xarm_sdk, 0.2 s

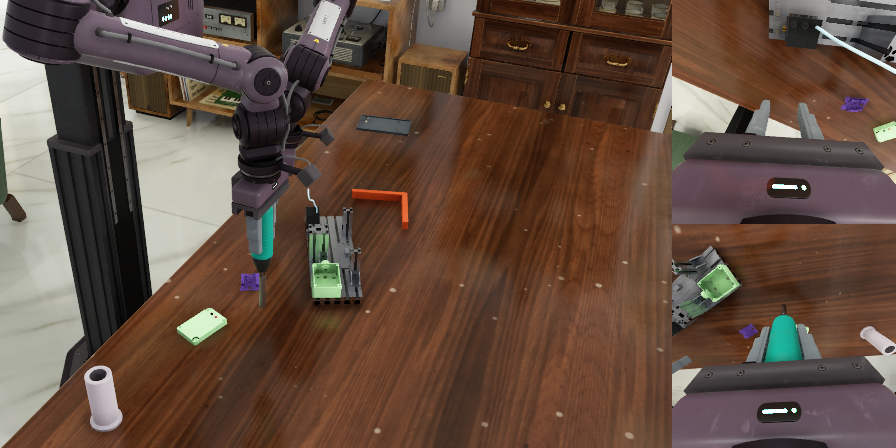R 458 -299 211, 0 0 -100, -2 -100 0, 36. L 336 7 106, -16 -8 -98, 44 -90 0, 39. Base. Camera 887 -1175 873, -27 79 -54, 94 35 4
right.set_servo_cartesian([457.5, -299.3, 210.8, 179.7, -0.2, -0.9])
right.set_gripper_position(279)
left.set_servo_cartesian([335.8, 7.1, 106.1, 179.8, 10.4, 26.0])
left.set_gripper_position(300)
base.move(0.0, 0.0, 0.0)

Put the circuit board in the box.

right.set_servo_cartesian([457.2, -301.6, 211.4, 179.9, -0.2, -0.9])
right.set_gripper_position(203)
left.set_servo_cartesian([335.5, 5.1, 106.2, 179.9, 10.3, 26.0])
base.move(12.3, -46.6, 0.0)
